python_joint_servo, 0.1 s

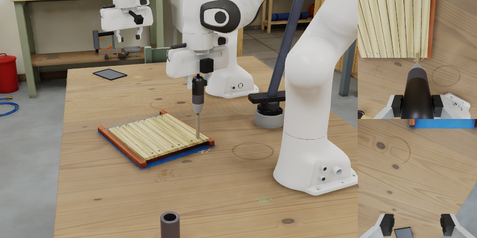R joints -23 -24 24 152 22 55 -125, 440 -330 259, -5 14 -99, 93 36 0, 60. L joints 36 -28 13 166 9 42 -29, 287 121 212, 1 0 -100, -93 -36 -1, 36. Camera 587 1299 625, -18 -90 -40, -98 21 -2
right.servo_j([-0.401, -0.414, 0.427, 2.653, 0.378, 0.960, -2.184])
right.gripper.move(0.060)
left.servo_j([0.622, -0.496, 0.219, 2.900, 0.153, 0.734, -0.498])
left.gripper.move(0.036)

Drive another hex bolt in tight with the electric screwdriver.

left.servo_j([0.622, -0.492, 0.218, 2.907, 0.154, 0.722, -0.500])
left.gripper.move(0.000)
